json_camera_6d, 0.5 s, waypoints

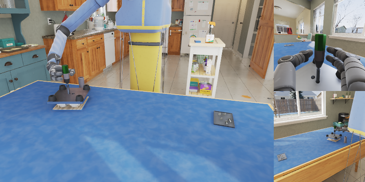R -421 -95 1143, 62 27 -74, -78 24 -57, 42, tips 0 -32 176, 15 32 178, -15 32 178. Base. Camera 522, 0 -93 -38
{"arm": {"position": [-0.421, -0.095, 1.143], "rotation": [-0.024, -0.934, -0.358, -0.785, 0.239, -0.572], "gripper": 0.042, "thumb": [0.000, -0.032, 0.176], "index": [0.015, 0.032, 0.178], "middle": [-0.015, 0.032, 0.178]}, "base": [0.000, 0.000, 0.000]}

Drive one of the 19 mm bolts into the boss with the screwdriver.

{"arm": {"position": [-0.420, -0.093, 1.142], "rotation": [-0.023, -0.934, -0.357, -0.790, 0.236, -0.566], "gripper": 0.011, "thumb": [0.000, 0.002, 0.164], "index": [0.015, 0.005, 0.170], "middle": [-0.015, 0.004, 0.170]}, "base": [0.000, -0.001, 0.000]}
